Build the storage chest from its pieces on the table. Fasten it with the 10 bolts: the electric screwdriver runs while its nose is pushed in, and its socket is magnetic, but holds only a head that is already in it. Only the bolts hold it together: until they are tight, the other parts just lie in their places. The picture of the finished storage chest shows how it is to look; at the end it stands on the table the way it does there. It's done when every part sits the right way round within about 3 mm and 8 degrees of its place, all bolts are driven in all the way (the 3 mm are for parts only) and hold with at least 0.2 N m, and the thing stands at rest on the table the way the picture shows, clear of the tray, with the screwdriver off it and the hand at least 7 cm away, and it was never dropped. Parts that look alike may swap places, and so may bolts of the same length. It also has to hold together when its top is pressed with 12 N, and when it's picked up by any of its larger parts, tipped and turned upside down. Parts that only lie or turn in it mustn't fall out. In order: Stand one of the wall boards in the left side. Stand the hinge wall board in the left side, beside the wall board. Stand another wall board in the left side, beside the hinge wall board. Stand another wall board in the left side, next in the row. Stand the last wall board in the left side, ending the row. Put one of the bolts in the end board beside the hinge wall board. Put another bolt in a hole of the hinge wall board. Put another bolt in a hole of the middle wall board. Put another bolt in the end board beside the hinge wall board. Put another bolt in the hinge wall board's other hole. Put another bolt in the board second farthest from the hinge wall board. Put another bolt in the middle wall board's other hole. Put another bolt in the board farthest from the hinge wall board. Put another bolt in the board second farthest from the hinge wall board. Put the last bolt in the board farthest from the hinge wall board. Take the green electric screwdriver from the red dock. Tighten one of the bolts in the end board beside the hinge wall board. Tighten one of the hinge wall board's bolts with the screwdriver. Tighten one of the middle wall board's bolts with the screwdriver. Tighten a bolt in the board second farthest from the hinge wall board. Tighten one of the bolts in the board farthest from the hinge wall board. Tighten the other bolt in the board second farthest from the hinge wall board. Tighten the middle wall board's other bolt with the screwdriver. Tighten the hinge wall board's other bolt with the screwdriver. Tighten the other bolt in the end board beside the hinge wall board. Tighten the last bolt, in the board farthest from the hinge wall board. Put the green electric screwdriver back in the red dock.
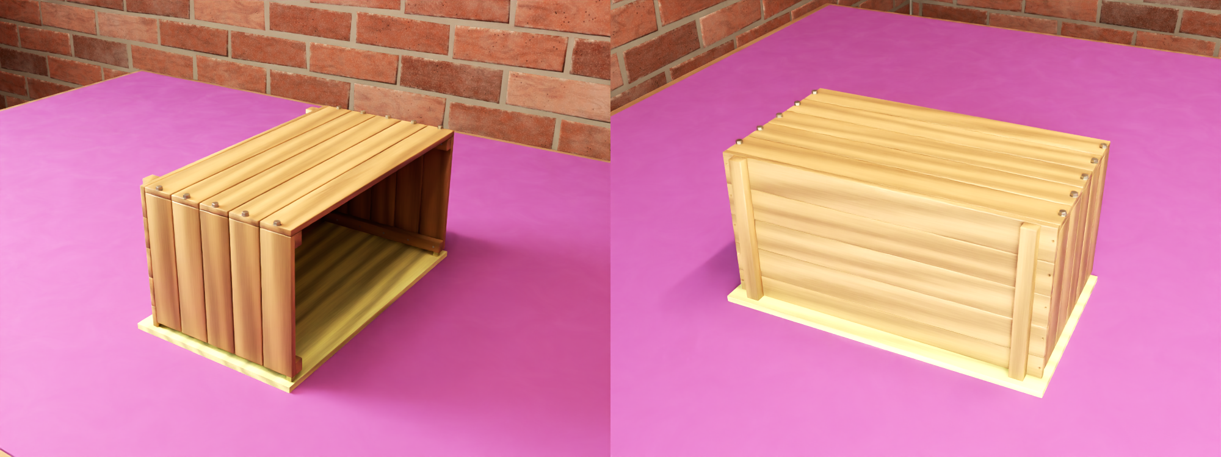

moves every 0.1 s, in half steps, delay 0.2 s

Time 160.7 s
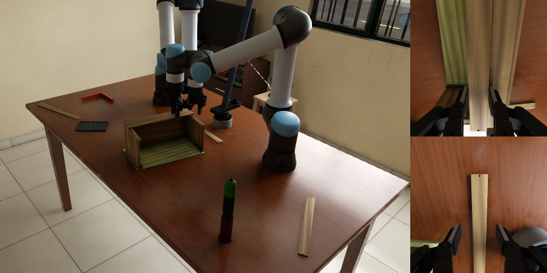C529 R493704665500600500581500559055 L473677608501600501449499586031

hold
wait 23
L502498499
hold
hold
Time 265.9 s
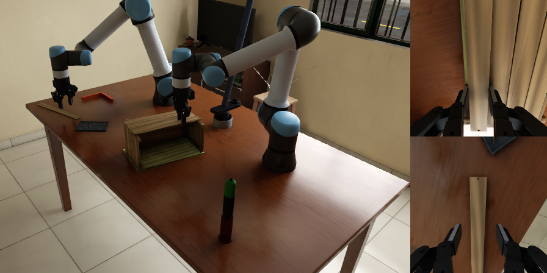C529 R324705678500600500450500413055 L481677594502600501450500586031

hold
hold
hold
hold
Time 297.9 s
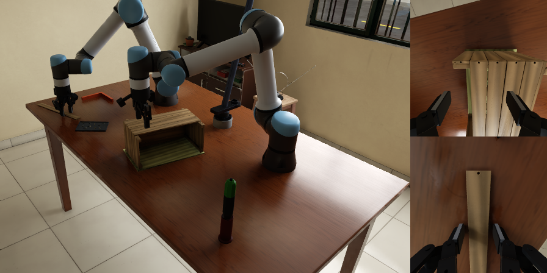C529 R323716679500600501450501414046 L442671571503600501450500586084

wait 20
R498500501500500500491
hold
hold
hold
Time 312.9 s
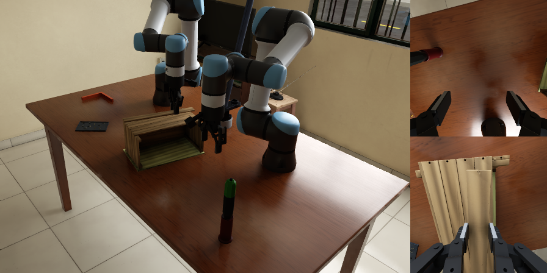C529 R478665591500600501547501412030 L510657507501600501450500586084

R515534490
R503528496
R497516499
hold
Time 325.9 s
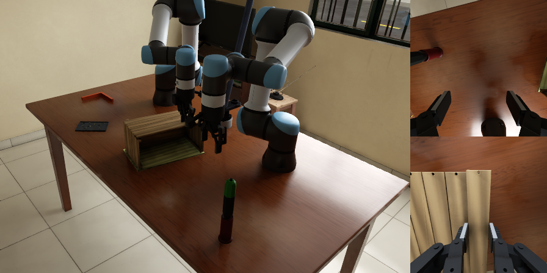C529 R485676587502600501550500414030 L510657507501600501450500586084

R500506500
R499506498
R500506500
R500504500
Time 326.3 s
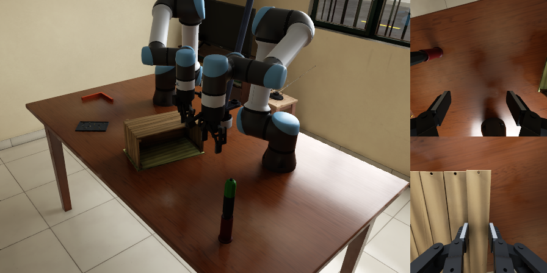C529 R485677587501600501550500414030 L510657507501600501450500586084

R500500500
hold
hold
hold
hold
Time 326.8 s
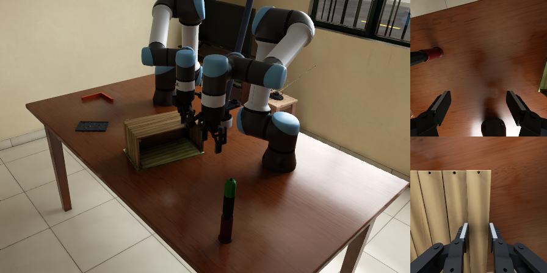C529 R485677587501600501550500414030 L510657507501600501450500586084

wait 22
R500500500500500500514
hold
R500500500500500500509
hold
hold
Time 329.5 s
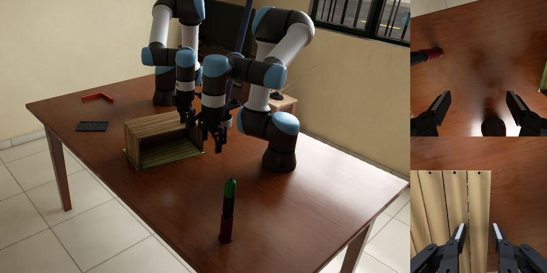C529 R485677587501600501551500414045 L510657507501600501450500586084

hold
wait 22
R500496500500500500505
R498488501
R494482497500500500507
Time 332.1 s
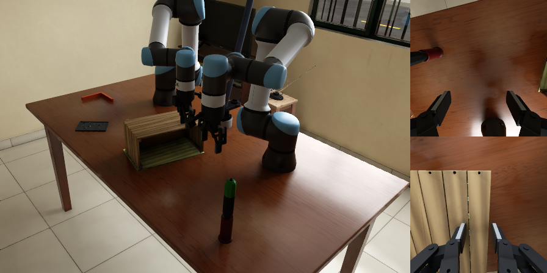C529 R485677587501600501551500414040 L510657507501600501450500586084

R481478490
R461478478500500500509
R440486465
R421496456500500500508
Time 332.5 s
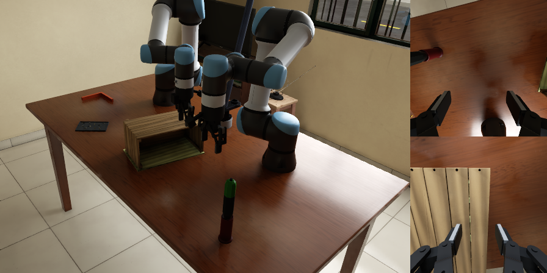C529 R482673585501600501551500414061 L510657507501600501450500586084

R414498451
R416498450500500500508
R417496452
R424496457500500500506
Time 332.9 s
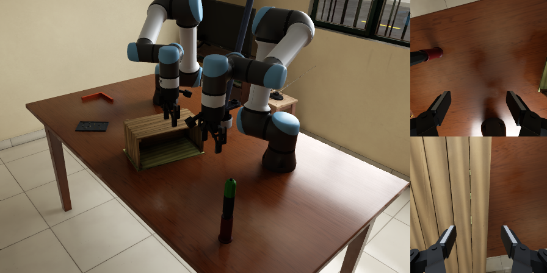C529 R467672577502600501551500414070 L510657507501600501450500586084

R439496463
R452498471
R469500481
R483500489
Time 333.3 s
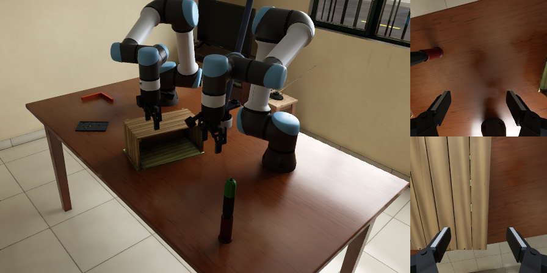C529 R450671567502600501551500414084 L510657507501600501450500586084

hold
R499500498
hold
hold
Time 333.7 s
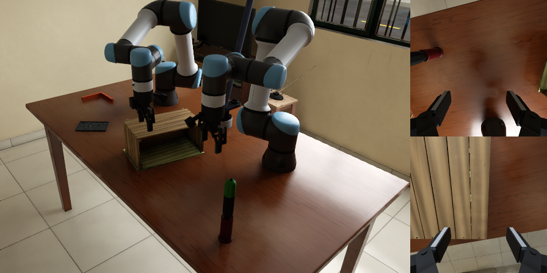C529 R446671565502600501551500414084 L510657507501600501450500586084

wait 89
R500498500 L502500499
R503490501 L510500497
R501480502 L522500495
R495468507500496500500 L539498488
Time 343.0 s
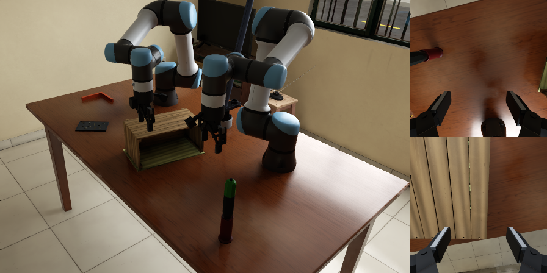C529 R446671565502600501551500414084 L510657507501600501450500586084

R482466517500490500500 L557498480
R460478535500478500500 L575498475
R441492555500468500500 L588498470
R434498566500462500500 L595498469
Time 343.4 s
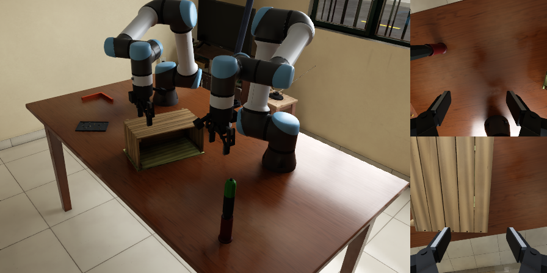C529 R444664567502600501556500417084 L521657504500600501450499587084

R429500571500458500500 L598498467
R427500572501458502500 L596502468
R424498574501456502500 L601502468
R426498573501456502500 L599502469
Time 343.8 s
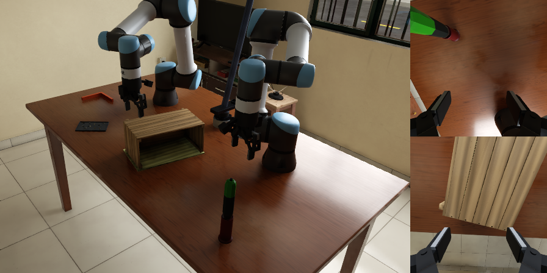C529 R429664582502600501577499437084 L541657497500600501450499587084

R426500573501458502500 L596500468
R428502573501458502500 L597500470
R430502572500458500500 L597500470
R428502573501458502500 L597500470
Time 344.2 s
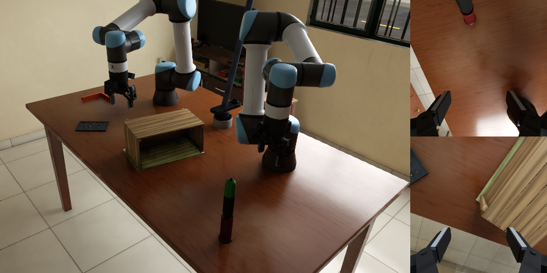C529 R413664598501600501594499465084 L563657490499600501450499587084

R431504574501458502500 L594502471
R429508575501456502500 L597504472
R428518576501456502500 L598504471
R431532570501456502500 L596502468
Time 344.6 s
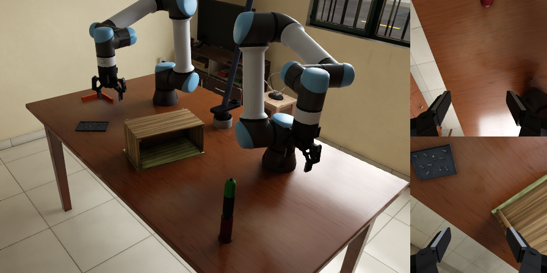C529 R399664612501600500600499493084 L581657485499600501450499587084

R434546563501454502500 L594500467
R441560555501454502500 L580502472
R445568550501456502500 L566500475
R454572546501460502500 L543498483
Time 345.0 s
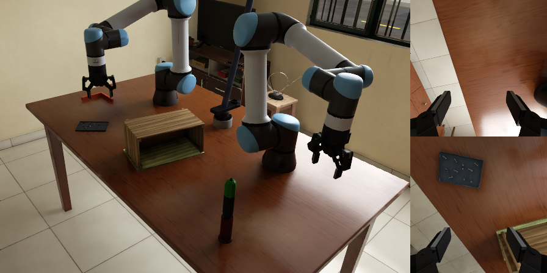C529 R383672629501600500595499532084 L605657477499600501450499586084

R462570539501464502500 L523498492
R466562534501468502500
R473546526499476503500 L502500499
R483530519499484503500
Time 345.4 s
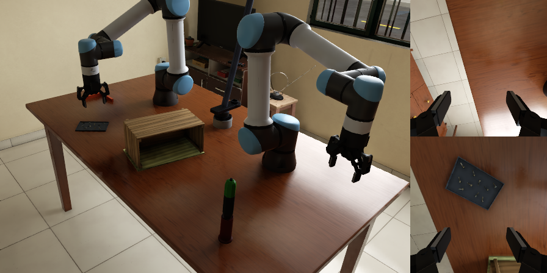C529 R373688639502600500581498558084 L613657475500600501450499586084

R491518509501490502500
R496506502
hold
hold
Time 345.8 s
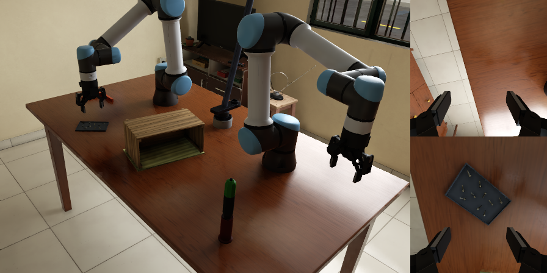C529 R370694642501600500574499567084 L613657475500600501450499586084

R500500500
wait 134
R498500501501500502500
R496502500504500503500
R493506499508498507488
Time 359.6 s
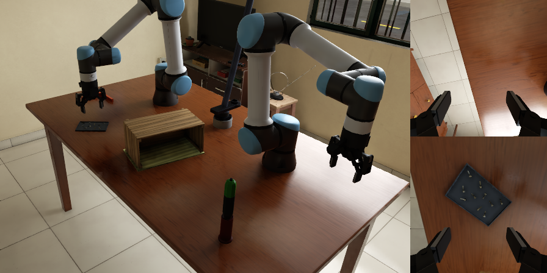C529 R370693642500600501574499567084 L613657475500600501450499586084

R491510500512496514500
R487512500518496520471
R481516503525496525500
R475518504530494529483
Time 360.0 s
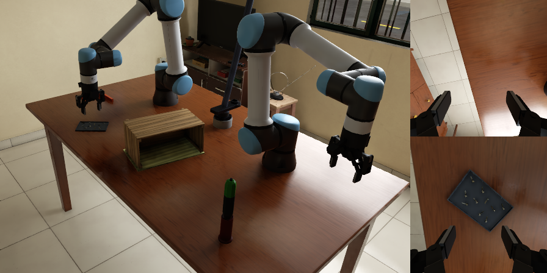C529 R367695642491599510573500569052 L613657475500600501450499586084

R471524505534494536500
R469524506537494539492
R470524503537492539500
R471520502535492538500
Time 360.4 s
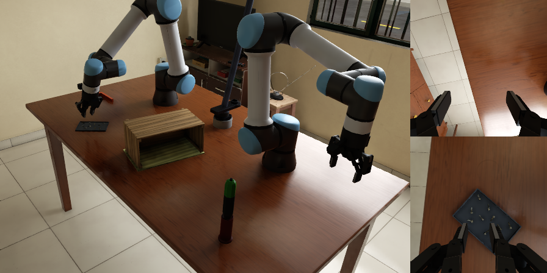C529 R362699643470591529570500571027 L613657475500600501450499586084

R476518502533494535500
R482522501526496527500
R489532501517496518500
R492534502508498511503
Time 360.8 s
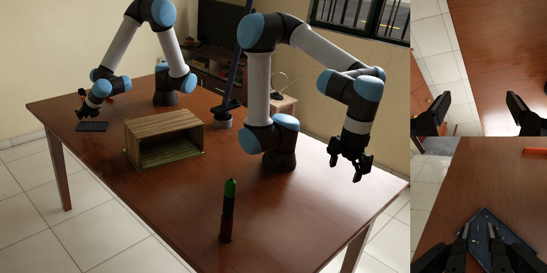C529 R356704643447571547566500575025 L613657475500600501450499586084

R498530501
R502520499501498502494
hold
R500502500
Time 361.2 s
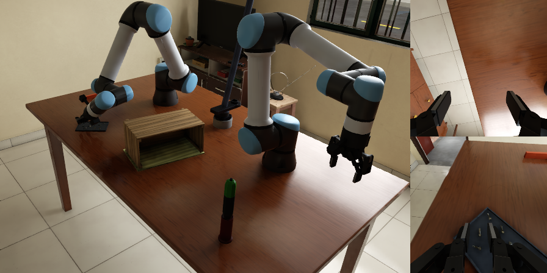C529 R355710644442564550566500576027 L613657475500600501450499586084

hold
hold
hold
hold
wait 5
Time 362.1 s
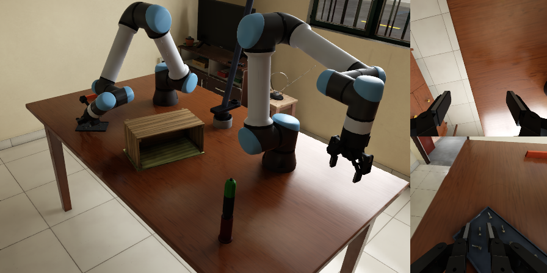C529 R355711644442564550565500576024 L613657475500600501450499586084

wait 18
R500500500500500500492
R501502502
R501506502502500499488
R501510502
R500510500
R500508500
